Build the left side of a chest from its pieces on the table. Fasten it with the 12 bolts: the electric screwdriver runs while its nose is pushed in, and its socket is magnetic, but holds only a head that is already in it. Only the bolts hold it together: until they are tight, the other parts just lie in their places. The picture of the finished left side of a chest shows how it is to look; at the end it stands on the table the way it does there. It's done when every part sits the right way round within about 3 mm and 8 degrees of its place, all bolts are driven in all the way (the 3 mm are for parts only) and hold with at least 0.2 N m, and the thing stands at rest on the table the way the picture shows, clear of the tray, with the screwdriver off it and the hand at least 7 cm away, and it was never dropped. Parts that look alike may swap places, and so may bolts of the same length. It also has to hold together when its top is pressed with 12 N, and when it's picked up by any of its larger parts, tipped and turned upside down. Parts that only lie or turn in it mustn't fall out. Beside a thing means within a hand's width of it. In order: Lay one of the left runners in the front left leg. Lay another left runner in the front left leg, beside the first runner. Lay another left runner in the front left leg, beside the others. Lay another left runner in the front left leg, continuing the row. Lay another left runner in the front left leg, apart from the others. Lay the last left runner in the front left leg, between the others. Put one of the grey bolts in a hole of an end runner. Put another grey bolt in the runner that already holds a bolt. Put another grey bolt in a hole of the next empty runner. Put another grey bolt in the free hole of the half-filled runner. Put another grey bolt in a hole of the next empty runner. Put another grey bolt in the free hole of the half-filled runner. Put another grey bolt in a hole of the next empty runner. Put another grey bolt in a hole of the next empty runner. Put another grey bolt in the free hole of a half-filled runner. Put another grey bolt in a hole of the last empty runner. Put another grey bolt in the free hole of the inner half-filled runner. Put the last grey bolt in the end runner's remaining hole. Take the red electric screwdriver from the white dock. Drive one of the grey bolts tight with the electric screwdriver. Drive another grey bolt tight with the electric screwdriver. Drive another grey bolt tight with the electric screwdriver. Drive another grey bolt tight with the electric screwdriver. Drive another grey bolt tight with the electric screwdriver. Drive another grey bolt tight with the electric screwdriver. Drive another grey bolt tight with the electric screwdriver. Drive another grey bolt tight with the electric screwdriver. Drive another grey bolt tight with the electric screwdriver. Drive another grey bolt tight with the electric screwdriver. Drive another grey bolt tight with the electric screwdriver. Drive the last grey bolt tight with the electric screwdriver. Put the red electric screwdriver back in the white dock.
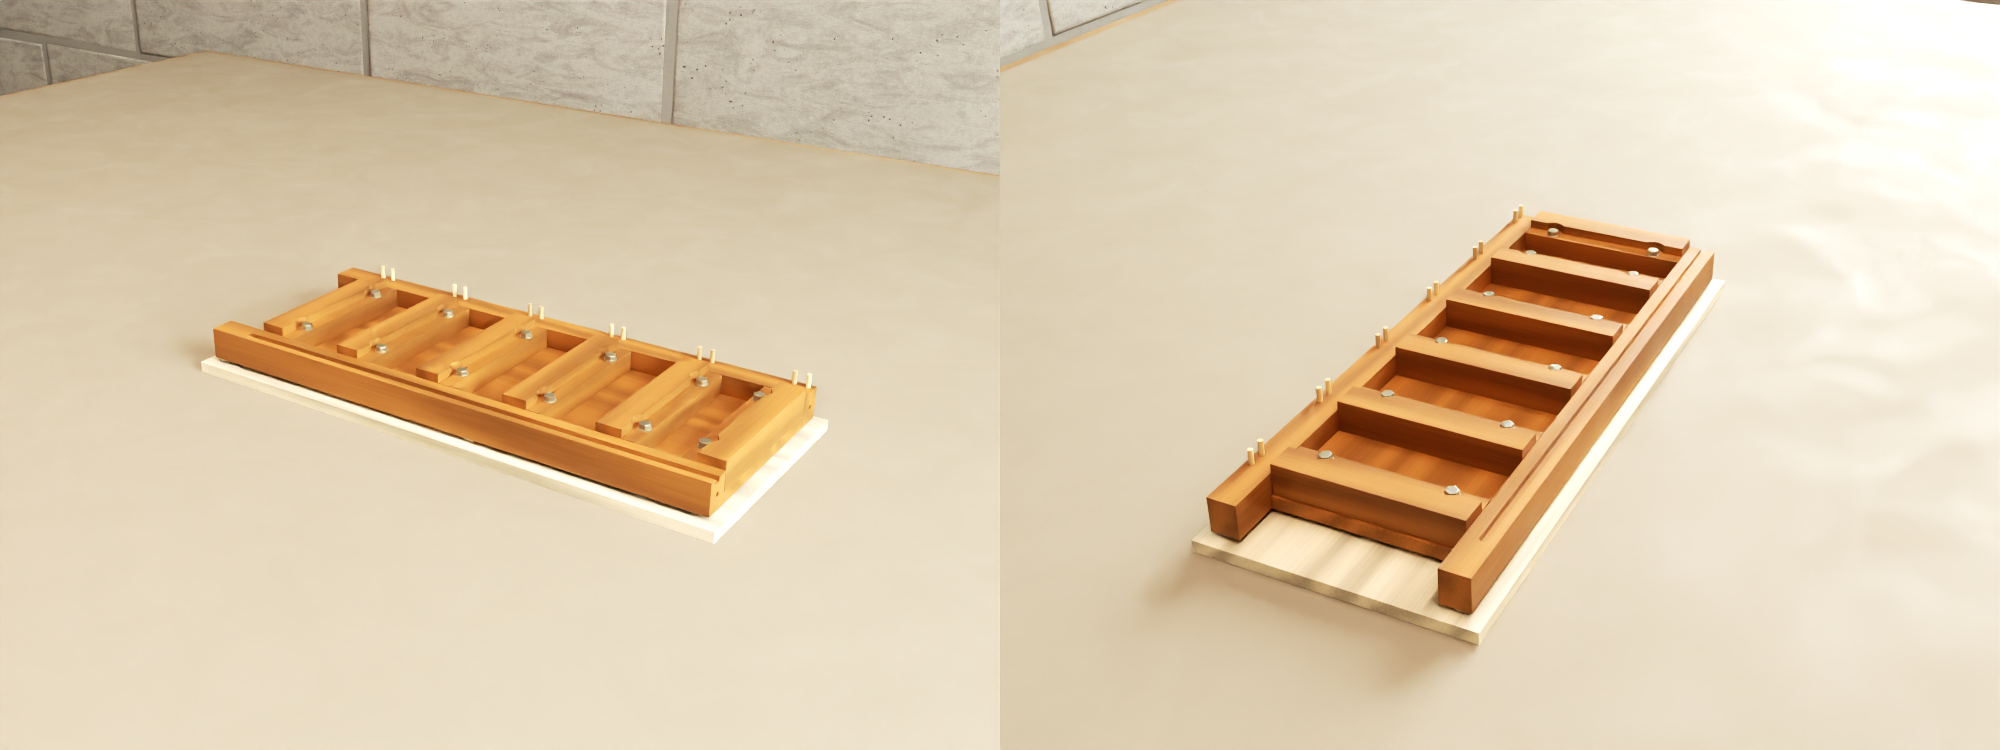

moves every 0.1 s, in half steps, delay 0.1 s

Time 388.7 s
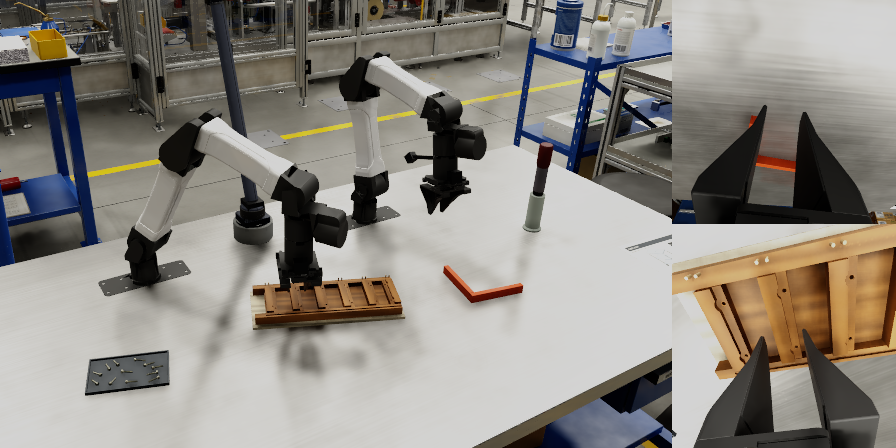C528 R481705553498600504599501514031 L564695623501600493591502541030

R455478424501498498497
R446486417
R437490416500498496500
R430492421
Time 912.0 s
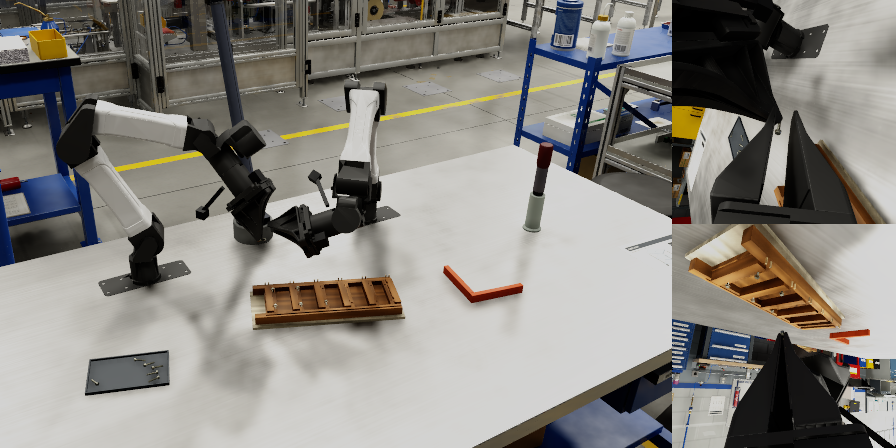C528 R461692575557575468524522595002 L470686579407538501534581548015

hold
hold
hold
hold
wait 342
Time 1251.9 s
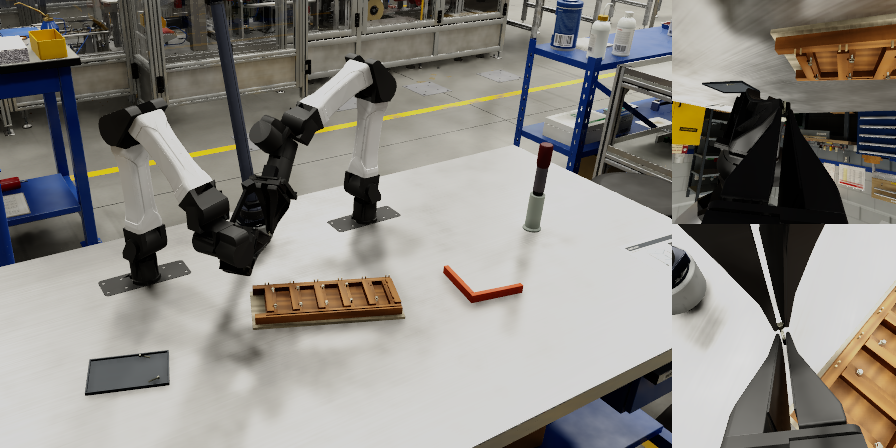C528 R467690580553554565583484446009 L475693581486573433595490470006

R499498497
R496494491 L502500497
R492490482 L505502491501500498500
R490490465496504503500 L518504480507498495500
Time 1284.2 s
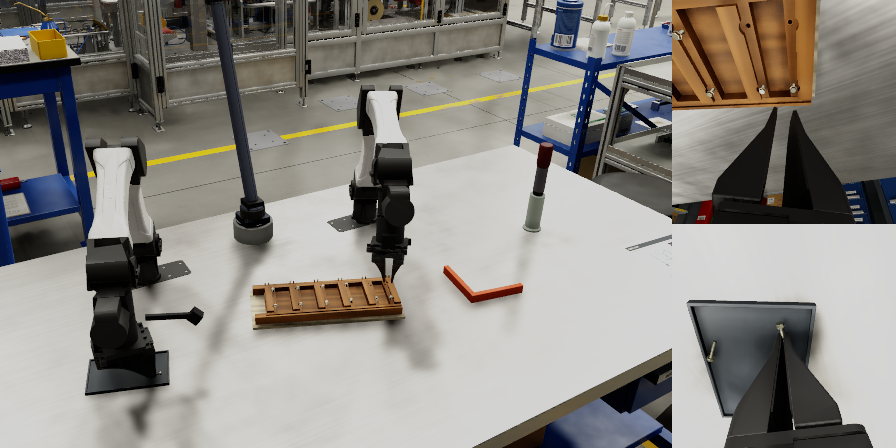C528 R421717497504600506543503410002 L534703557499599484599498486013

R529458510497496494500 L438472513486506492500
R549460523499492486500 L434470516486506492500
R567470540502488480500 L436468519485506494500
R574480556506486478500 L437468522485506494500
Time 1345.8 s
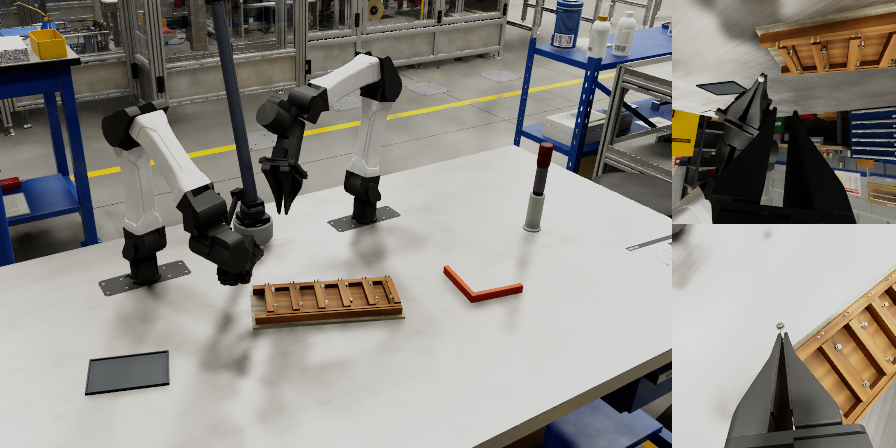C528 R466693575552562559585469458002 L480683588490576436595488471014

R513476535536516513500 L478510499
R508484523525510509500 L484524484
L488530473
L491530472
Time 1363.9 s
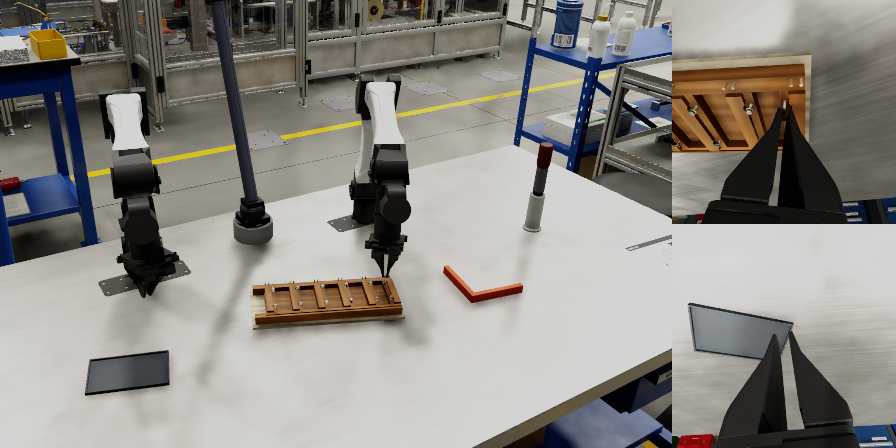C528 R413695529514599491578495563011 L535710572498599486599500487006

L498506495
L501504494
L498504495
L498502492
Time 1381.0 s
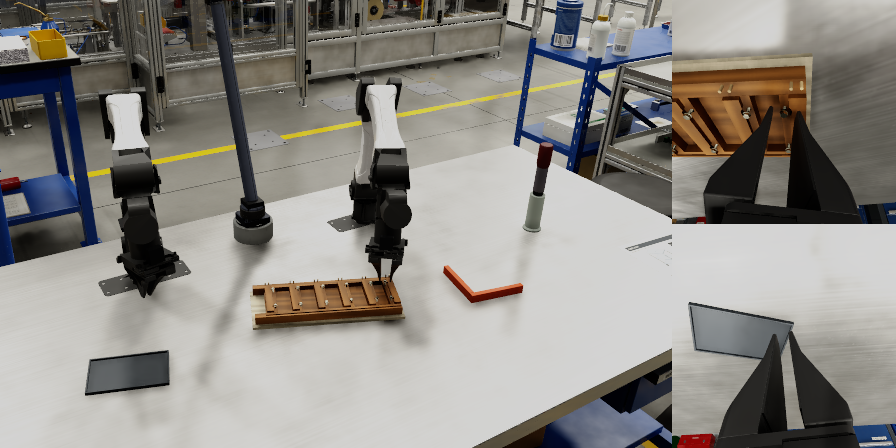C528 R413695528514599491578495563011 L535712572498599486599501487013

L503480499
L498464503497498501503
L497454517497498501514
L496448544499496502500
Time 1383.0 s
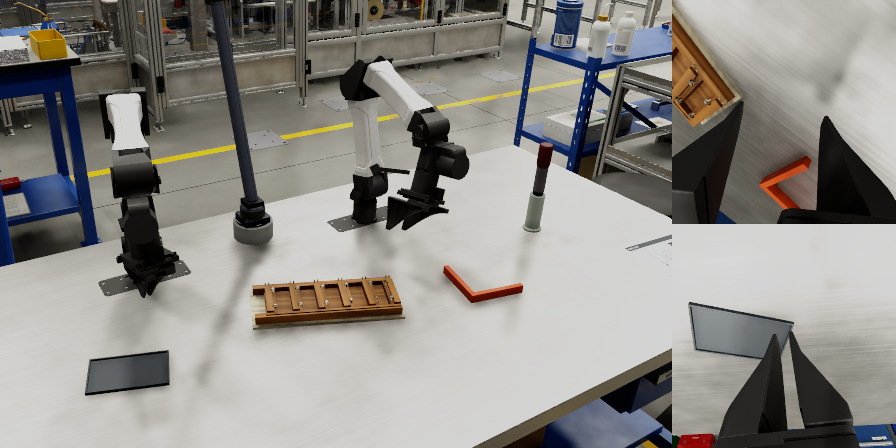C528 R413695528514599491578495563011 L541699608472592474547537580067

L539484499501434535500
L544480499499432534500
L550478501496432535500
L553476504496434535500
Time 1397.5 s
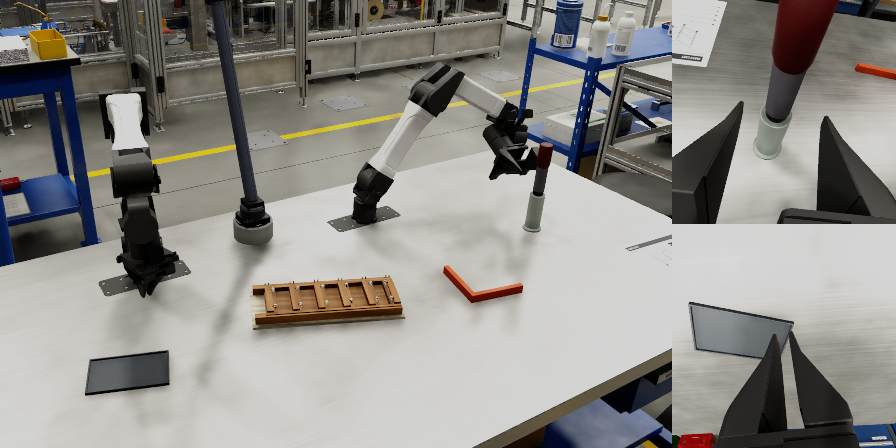C528 R413695528514599491578495563011 L633682651528541413407489465067

L510500474498498499500
L509500480
L506496485
hold
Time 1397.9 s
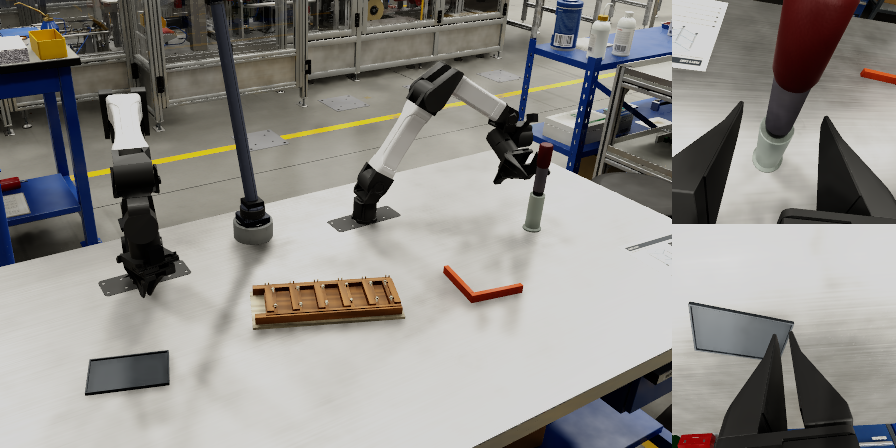C528 R413695528514599491578495563011 L635685647529542414408489463067

hold
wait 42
L500490496
L501492494
L502492488
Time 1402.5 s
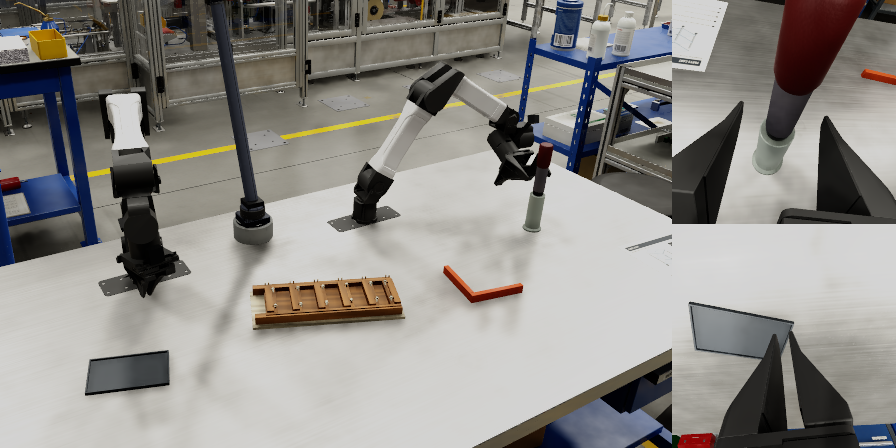C528 R413695528514599491578495563011 L635685646529542414408489463067

L505490482497500496497
L506492481497500498507
L505490482
L502490488497500498500
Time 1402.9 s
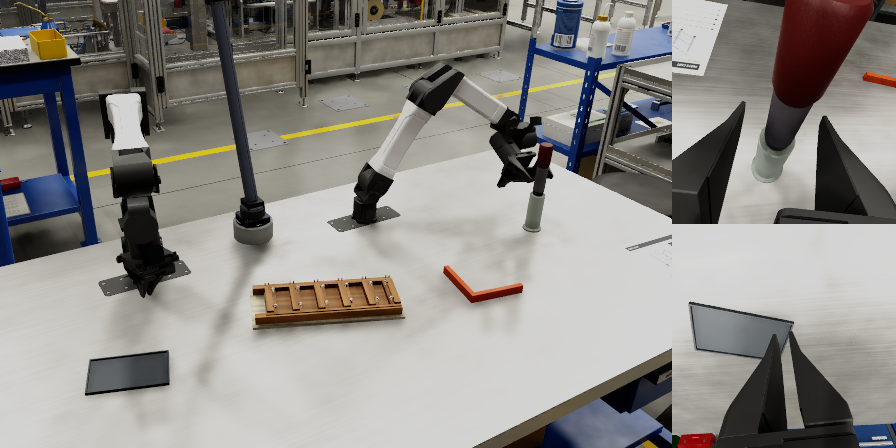C528 R413695528514599491578495563011 L637685643530542414408489463064

L499490493496500495482
hold
hold
L500492496
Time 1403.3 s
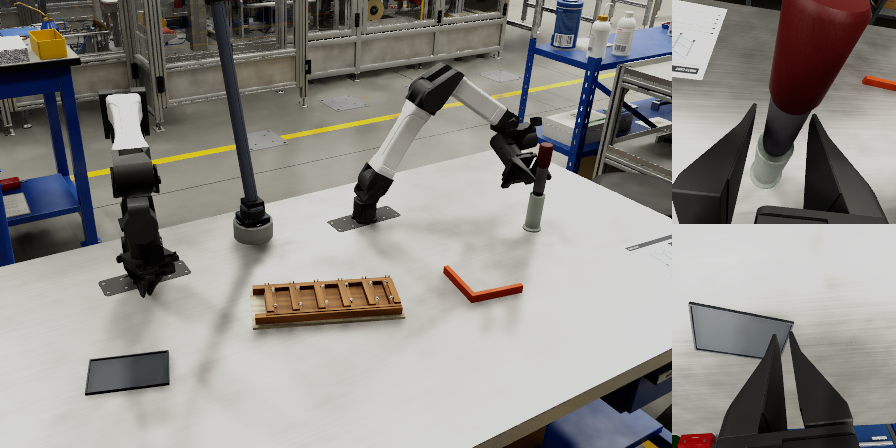C528 R413695528514599491578495563011 L637685643530540414408490463046

L500492496498500499477
L499490497
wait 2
L499492497499502497490
L499492497499500497490
L498492495498502499490
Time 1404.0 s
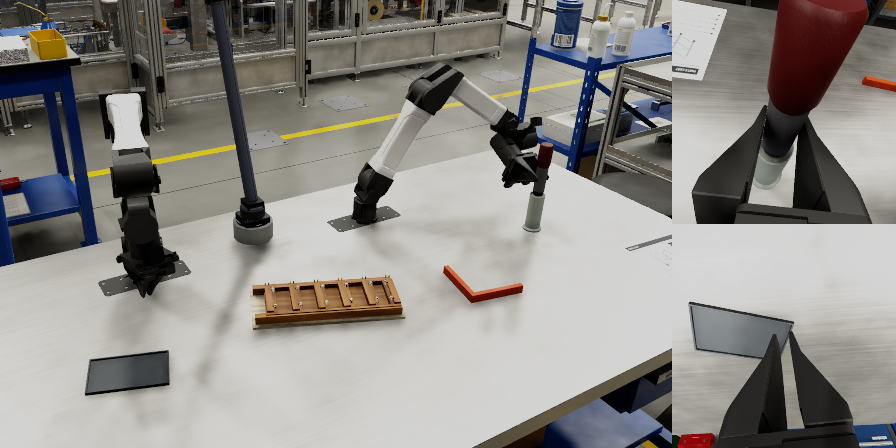C528 R413695528514599491578495563011 L637685643530540414408490463029

hold
hold
hold
L499492497
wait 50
R504504497498494503500 L499482497496500495500
R514512492494486506503 L502464497492502491500
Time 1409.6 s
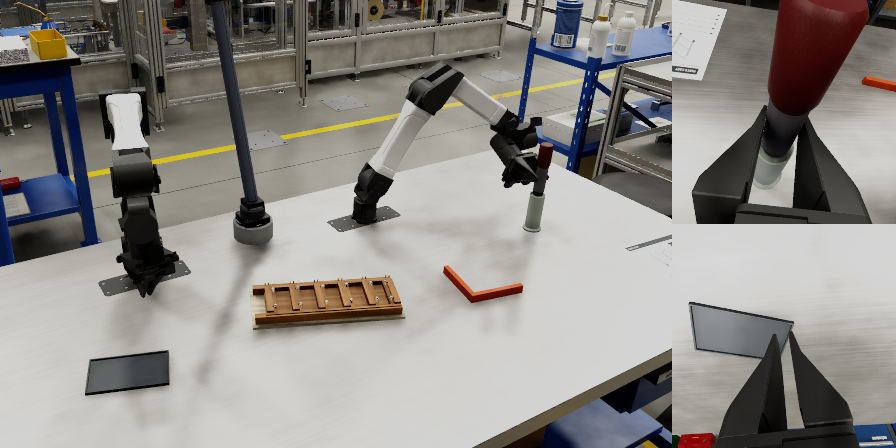C528 R413695528514599491577495563011 L637685643531540414408490463029

R532522484489474512500 L501456494491504488500
R554532478481460517495 L500452496491504488500
R571536476475452520500 L498450495
R582536477470448520500 L498444492
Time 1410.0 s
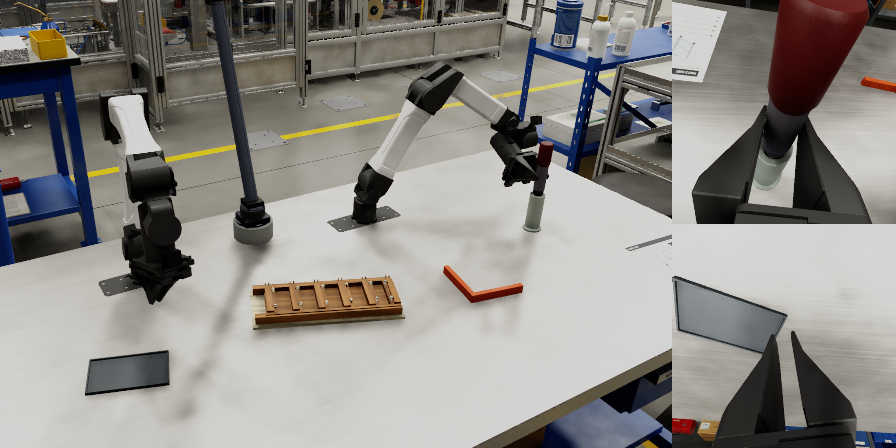C528 R419698525509598485566506575009 L637684643531540414408491462029

R588532486468448516500 L498436495
R593528497467450514500 L499426497493502487500
R596522508468452512500 L498416495
R597518516469454510500 L498408499492502486500
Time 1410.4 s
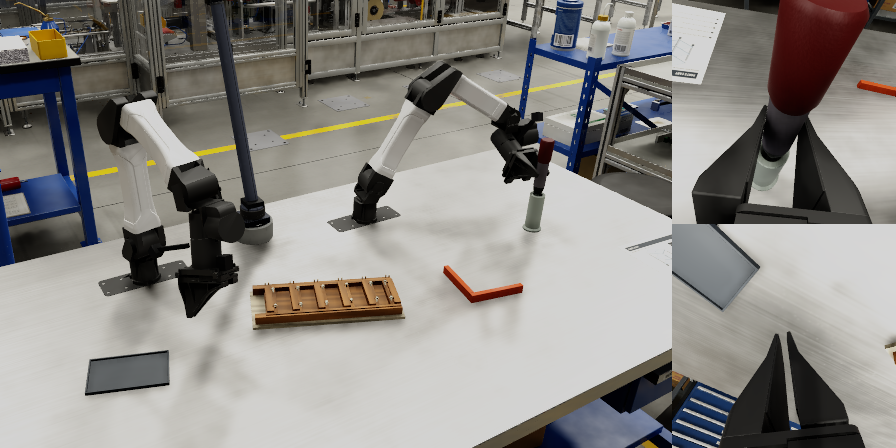C528 R439705522507593463530533590007 L637680643531541414408490462029

R594516525470456508503 L497400494
R592514536469458506503 L495392493
R587510545470460504497 L497388494
R583506552471462502500 L494388490491504488500
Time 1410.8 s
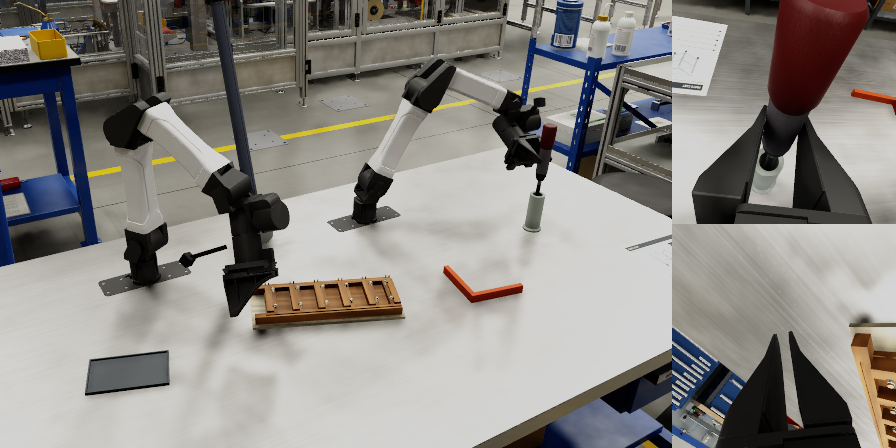C528 R458707528518584448502552585004 L637669642531541414408490463029

R577504559472464500497 L488398477489508487500
R573506566471466498500 L480410459489512487500
R565504571474466497500 L471430433488520489500
R554502572476470498500 L460448416487524490500
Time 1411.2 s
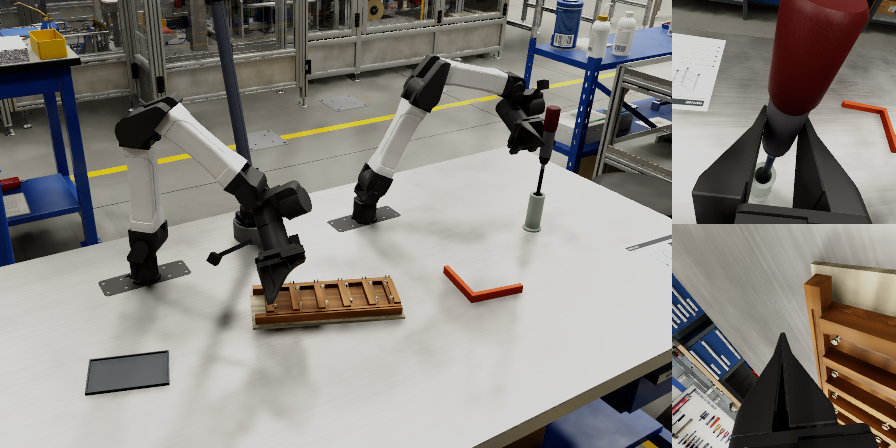C528 R474708540533572439483568572000 L636659638528540413406491466029

R543498563479474497500 L453458405487528490500
R526500547485482498500 L448462404487528490500
R516502529492490498500 L446464408487528490500
R505504512496496500500 L442464412487528490500
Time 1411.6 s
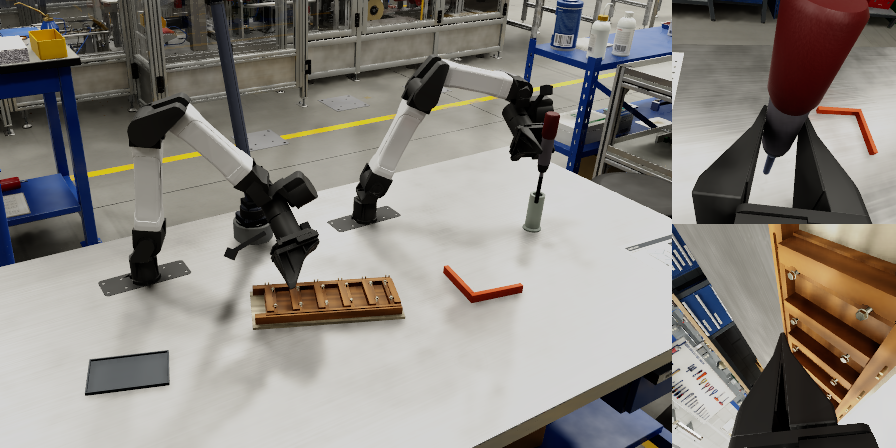C528 R482707551545564437475576560000 L628659620512540409402490483029

L438464415487528490500
L433464416487528490500
L429464419486528492500
L431466422485528494500
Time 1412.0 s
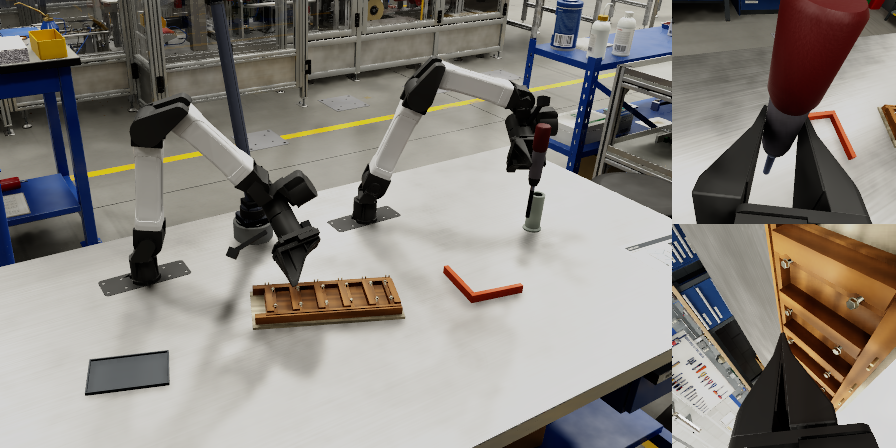C528 R483707552545563437475577559000 L617660604496540408401490500029

L429468426485528494500
L425468430486528492500
L421468432485528494500
L420468434485528494500
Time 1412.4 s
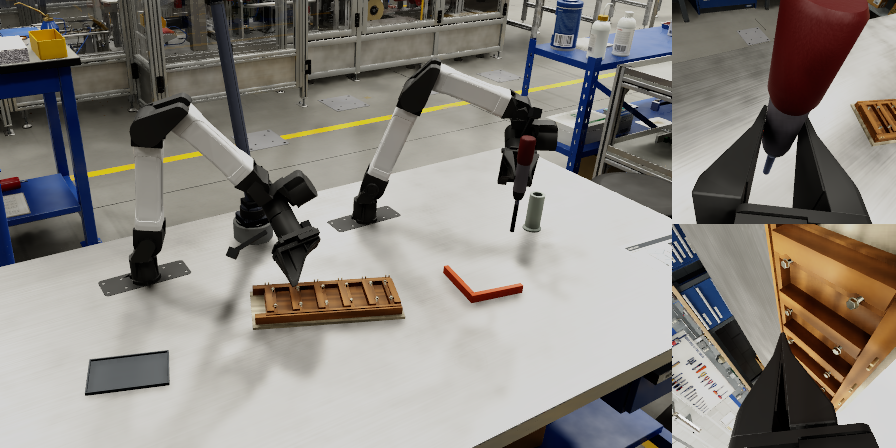C528 R482707552545563437475577559000 L604662590479539411402489518029

L418470438486528497500
L414470440486528497500
L411470445485528498500
L409470449485528498500
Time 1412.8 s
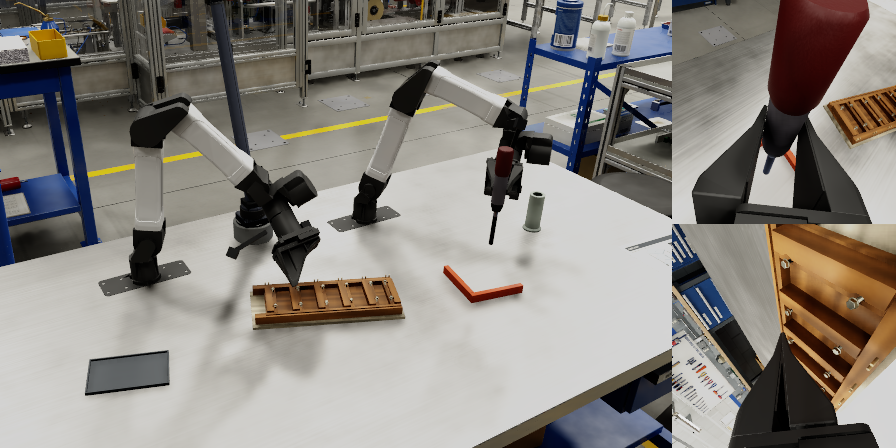C528 R482707552545563437475577559000 L588664578463539416407489536029

L408468455485528498500
L405466460485528498500
L404468467484528500500
L403472468484528500500
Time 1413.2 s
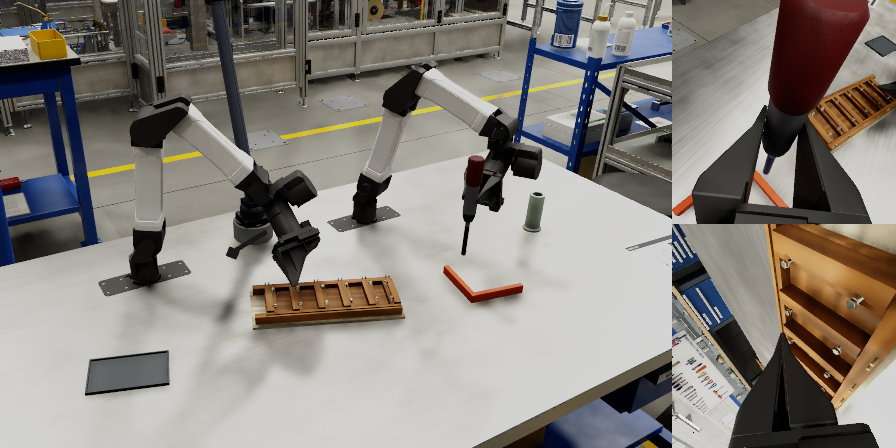C528 R482707552545563437475577559000 L570665570447539425416488553029

L402474470484528500500
L397474474486528501500
L395474482486528504500
L395472487487526507500
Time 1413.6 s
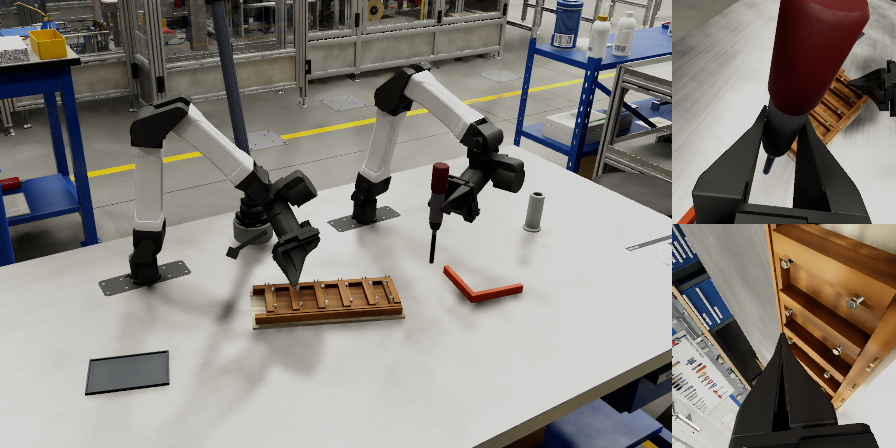C528 R482707552545563437475577559000 L551667565433539436428489569029

L404474492489524508500
L411474496487524507500
L432478498487518507500
L457480499487512507500
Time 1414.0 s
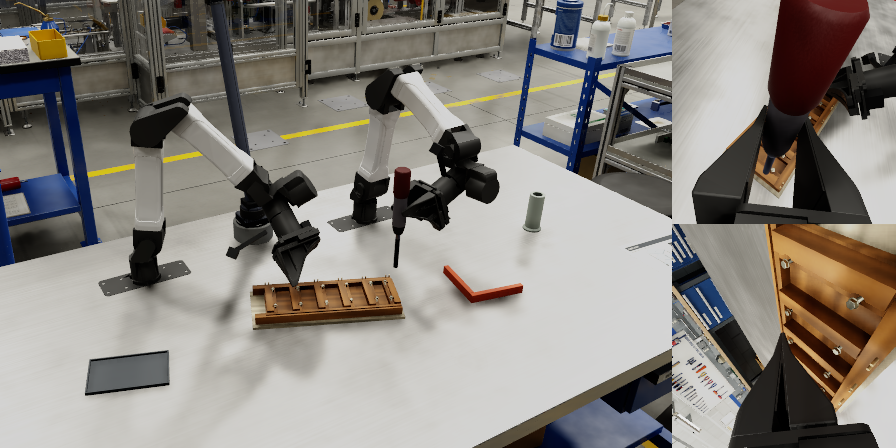C528 R482707552545563437475577559000 L533669565423538449441489580029

L479482497
L491482495489502508500
L497482496491500508500
L498476495
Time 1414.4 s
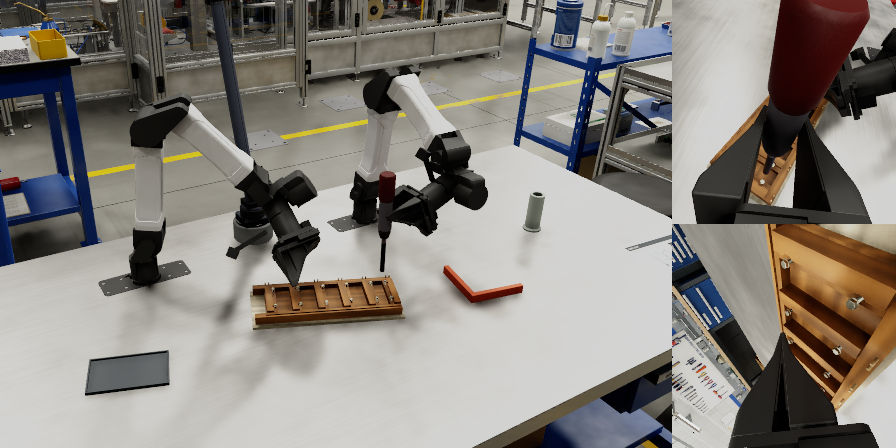C528 R482707552545563437475577559000 L529671565421538452444488582029

hold
hold
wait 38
R500506500
R500512500500500500500
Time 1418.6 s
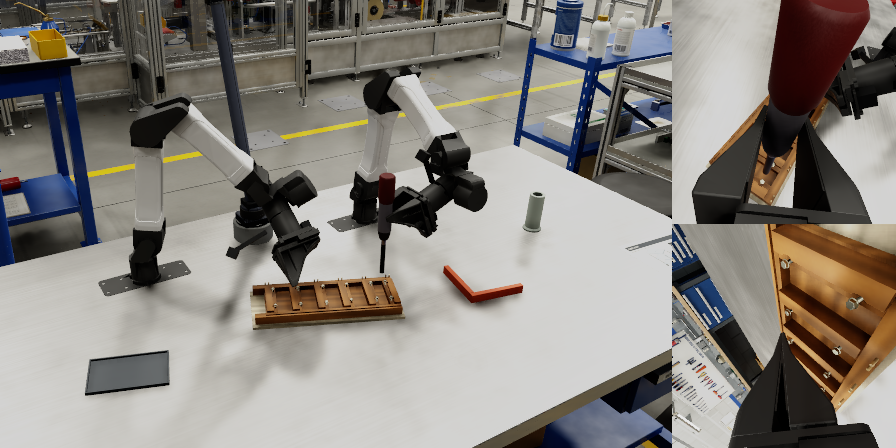C528 R482707552545563437475577559000 L529672565421538452444489582029

R497516501
R498518503
R499522502
R499524502
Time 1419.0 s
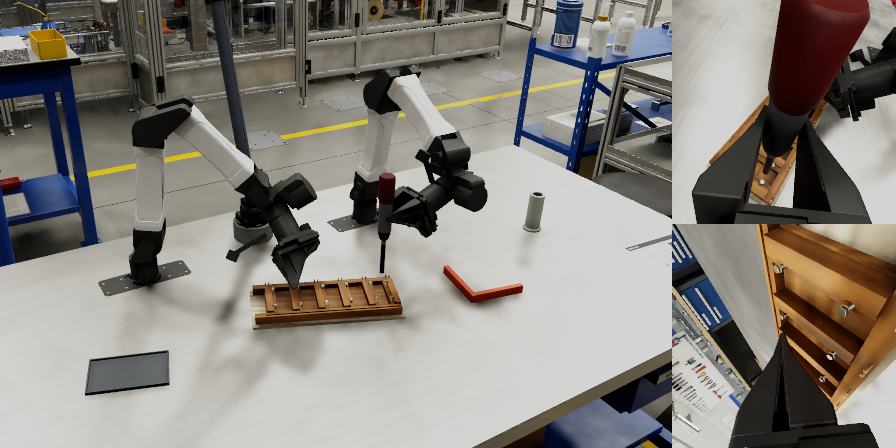C528 R482710552546563437475577559000 L529672565421538452444489582029

R498526503
R494526506503500504500
R491528508506500506500
R487538511508498509500
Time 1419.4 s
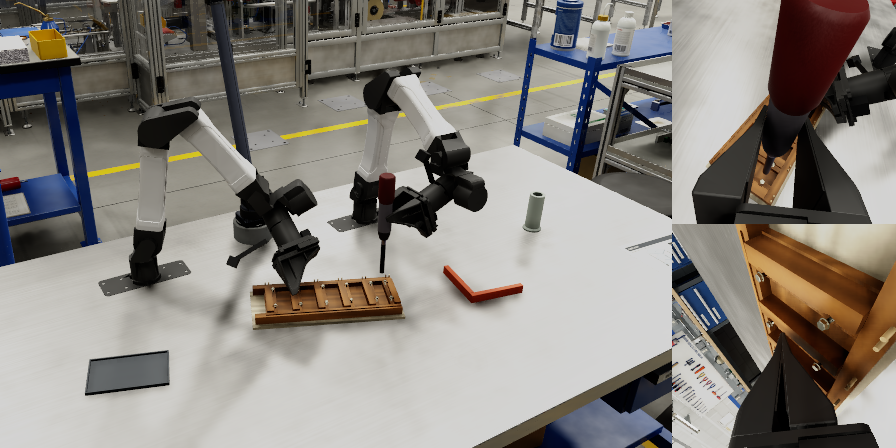C528 R482713552545563437474577559000 L529672565421538452444489582029

R480550516513498514500
R470562520517496519500
R464572523519496522500
R457580528522494526500
R454586529524494527500
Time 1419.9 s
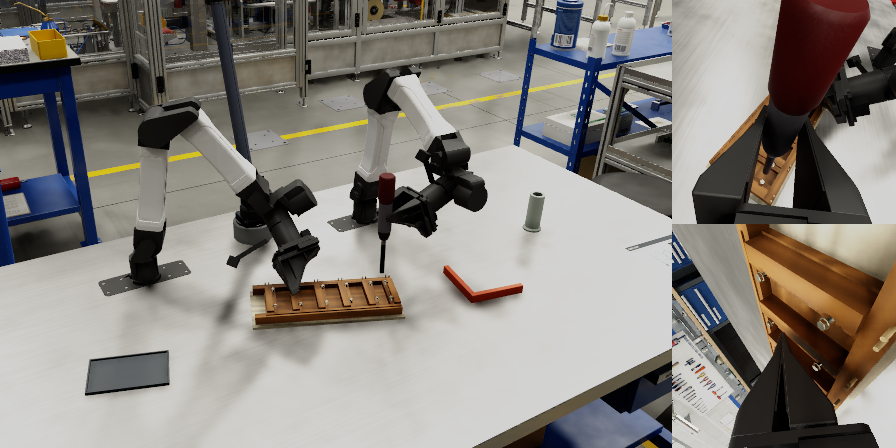C528 R482713552545564437474577559000 L529672565421538452444489582029

R450590532524494530500
hold
hold
hold
hold
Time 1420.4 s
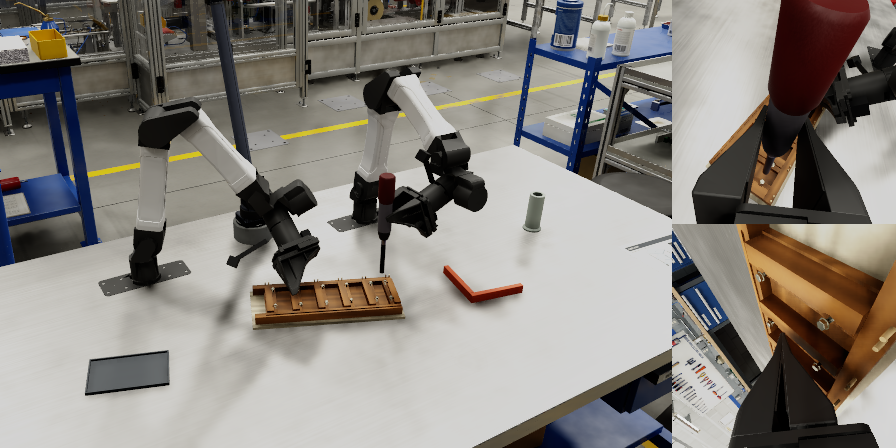C528 R482713552545563437474577558000 L529672565421538452444489582029

hold
hold
hold
hold
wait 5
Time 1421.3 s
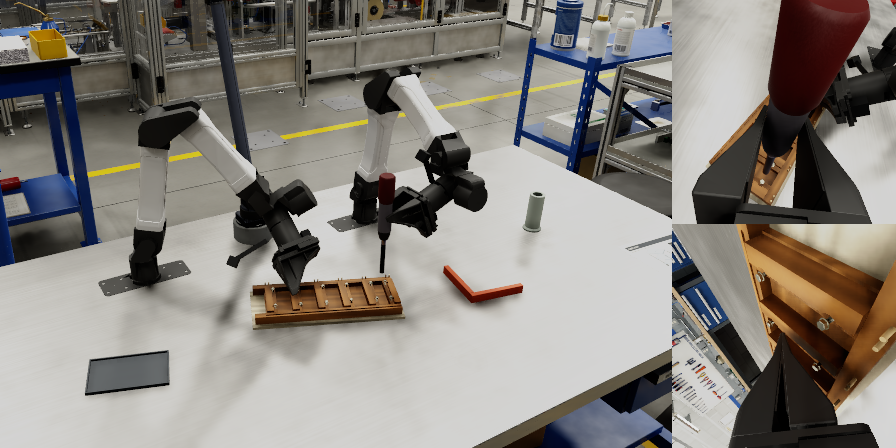C528 R482713552545563437474577558000 L529672565421538452444489582029

hold
hold
hold
hold
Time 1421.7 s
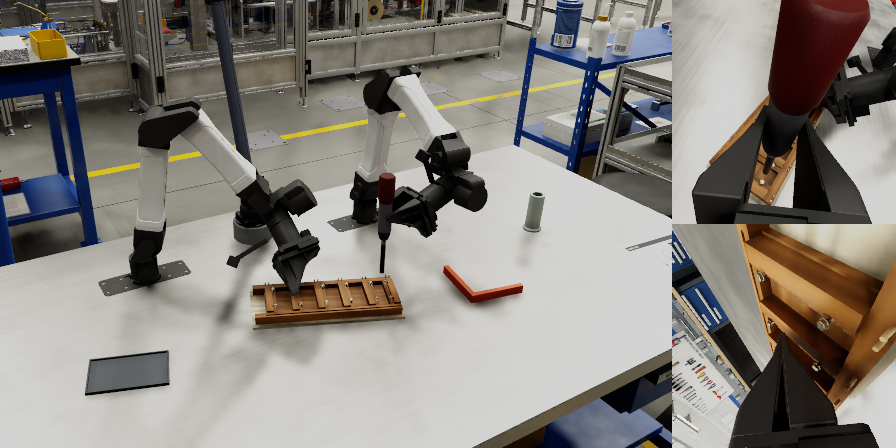C528 R482713552545563437474577558000 L529672565421538452444489582029

hold
hold
hold
hold
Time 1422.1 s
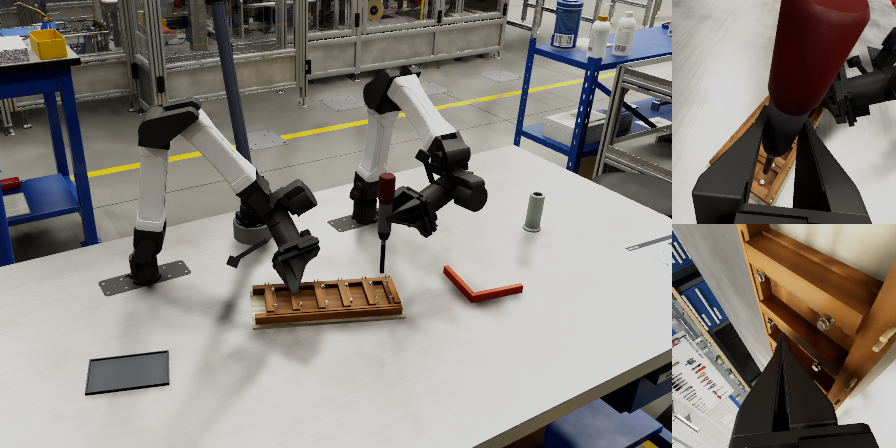C528 R482713552545563437474577558000 L529672565421538452444489582029

hold
hold
hold
hold
hold
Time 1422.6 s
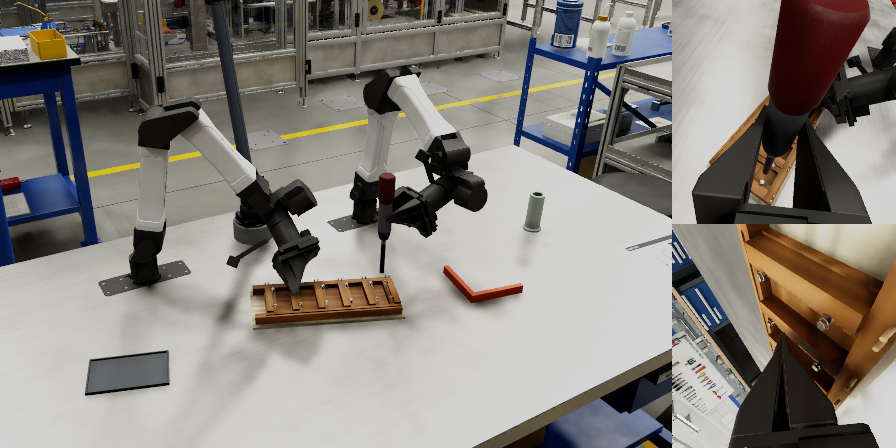C528 R482713552545563437474577558000 L529672565421538452444489582029

hold
hold
hold
hold
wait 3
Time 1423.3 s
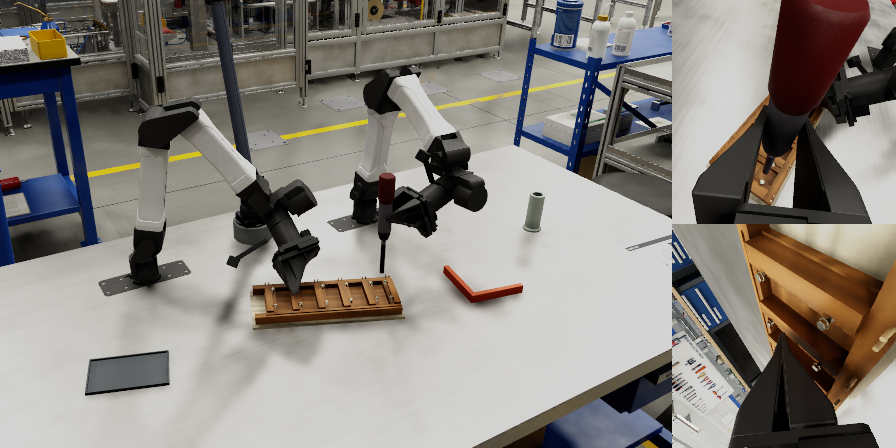C528 R482713552545563437474577558000 L529672565421538452444489582029

hold
hold
hold
hold
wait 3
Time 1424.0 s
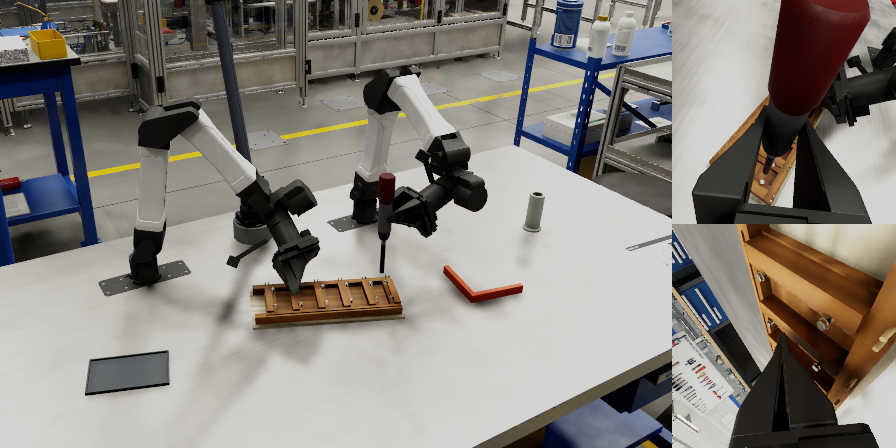C528 R482713552545563437474577558000 L529672565421538452444488582029

hold
hold
hold
hold
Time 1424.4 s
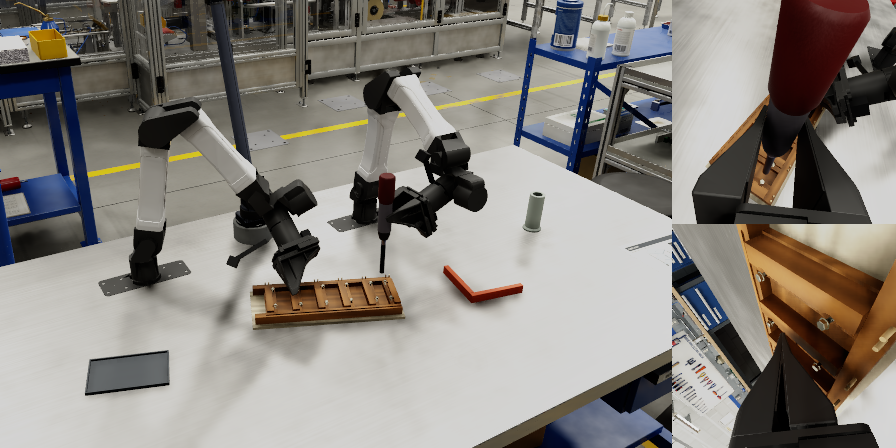C528 R482713552545563437474577558000 L529672565421538452444488582029

hold
hold
hold
hold
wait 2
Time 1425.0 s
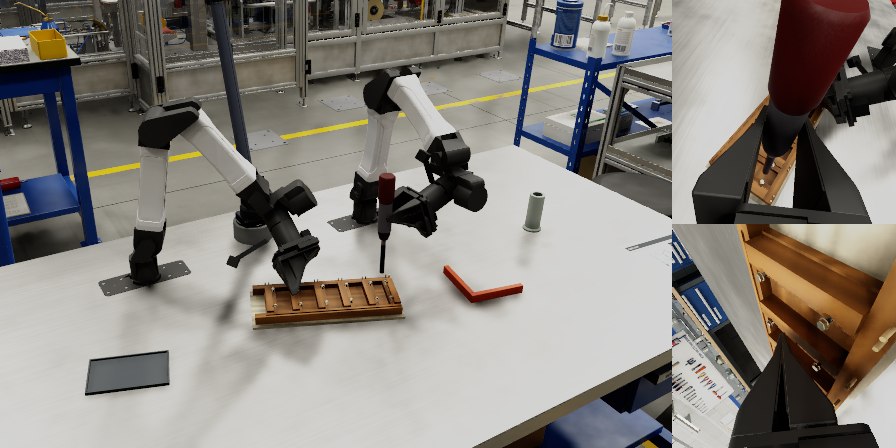C528 R482713552545563437474577558000 L529672565421538452444488582029

hold
hold
hold
hold
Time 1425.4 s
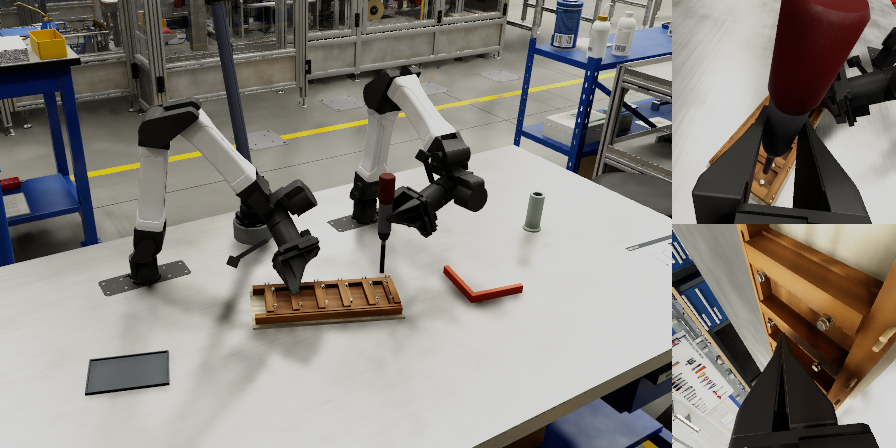C528 R482713552545563437474577558000 L529672565421538452444488582029

hold
hold
hold
hold
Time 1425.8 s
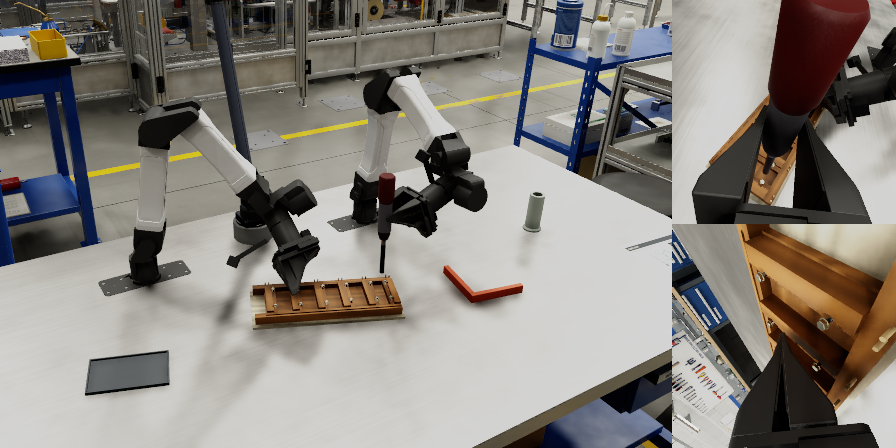C528 R482713552545563437474577558000 L529672565421538452444488582029

hold
hold
hold
hold
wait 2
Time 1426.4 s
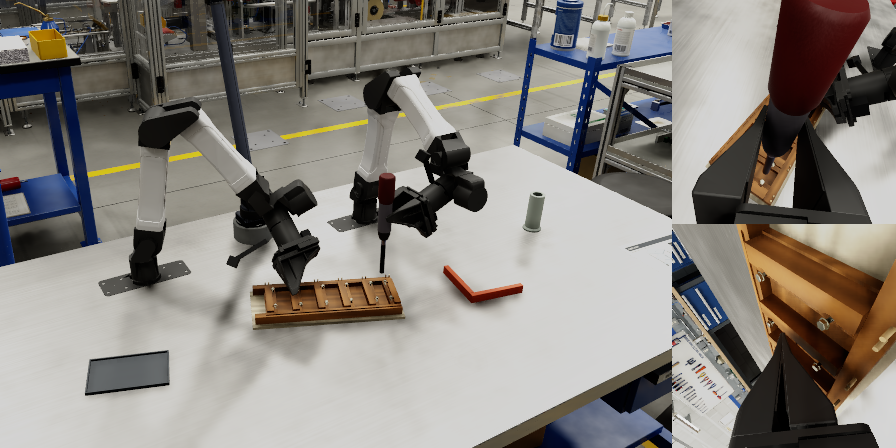C528 R482713552545563437474577558000 L529672565421538452444488582029

hold
hold
hold
hold
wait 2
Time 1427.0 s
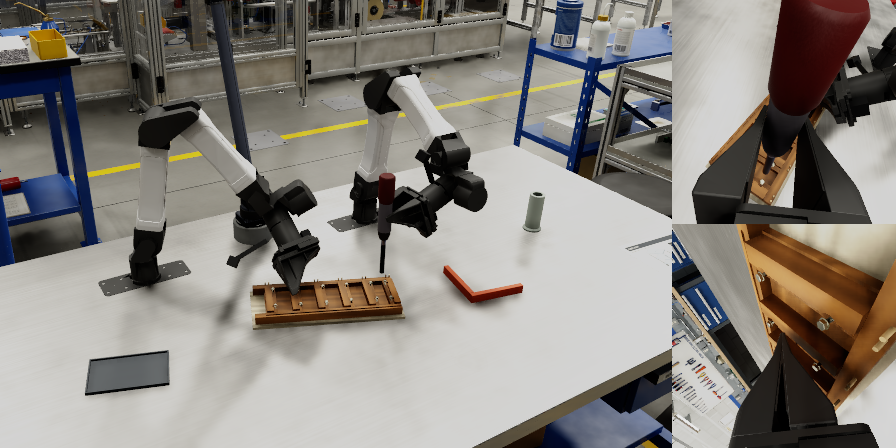C528 R482713552545563437474577558000 L529672565421538452444488582029

hold
hold
hold
hold
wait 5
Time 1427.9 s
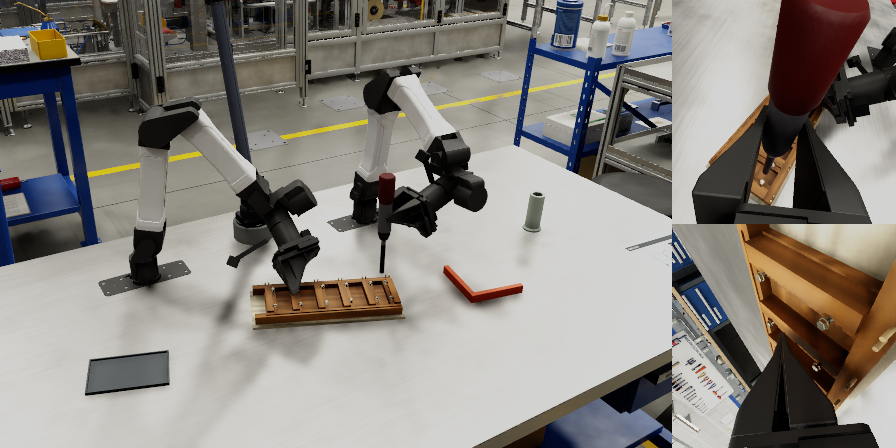C528 R482713552545563437474577558000 L529672565421538452444488582029

hold
hold
hold
hold
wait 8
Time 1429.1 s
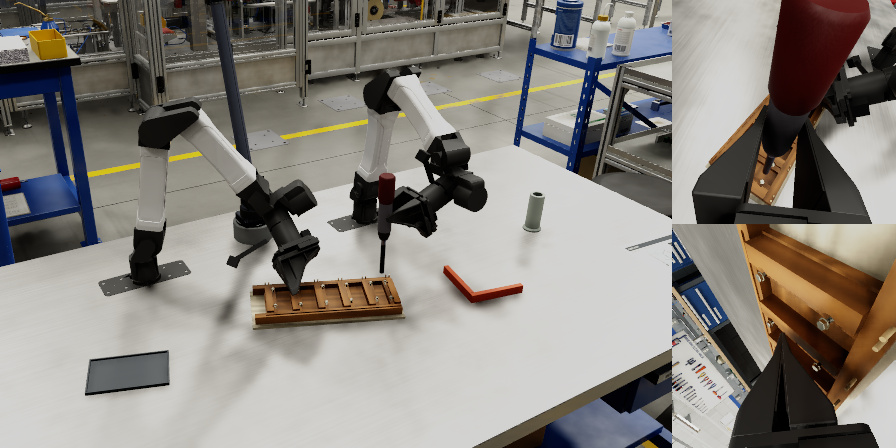C528 R482713552545563437474577558000 L529672565421538452444488582029

hold
hold
hold
hold
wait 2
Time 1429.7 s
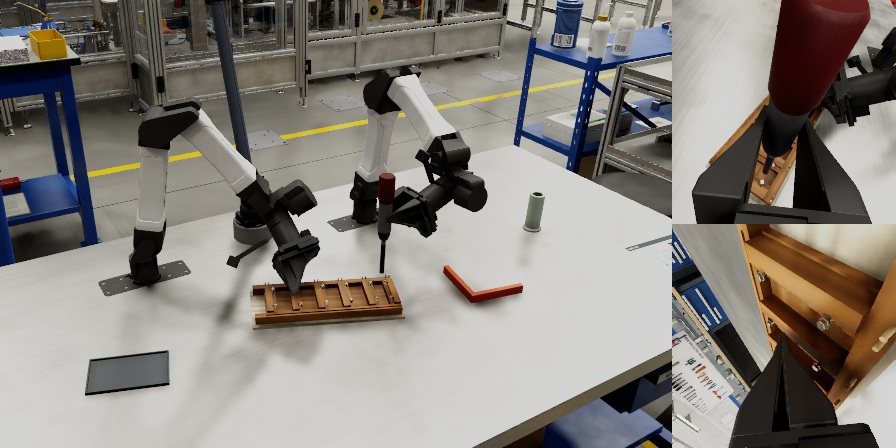C528 R482713552545563437474577558000 L529672565421538452444488582029

hold
hold
hold
hold
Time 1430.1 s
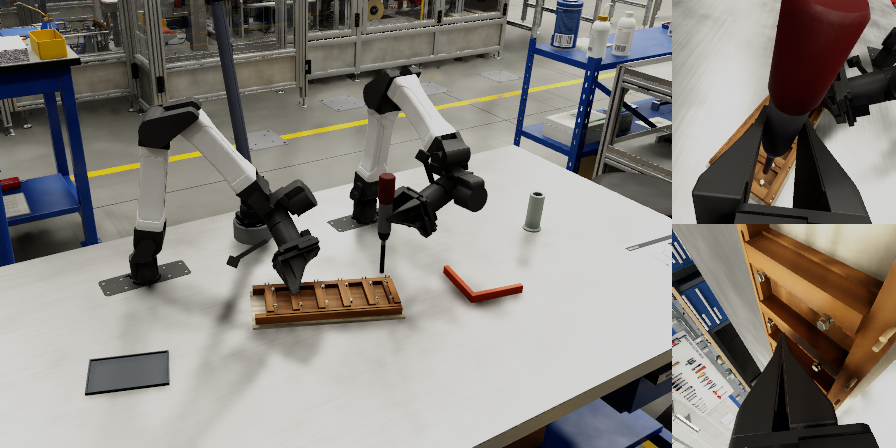C528 R482713552545563437474577558000 L529672565421538452444488582029

hold
hold
hold
hold
hold
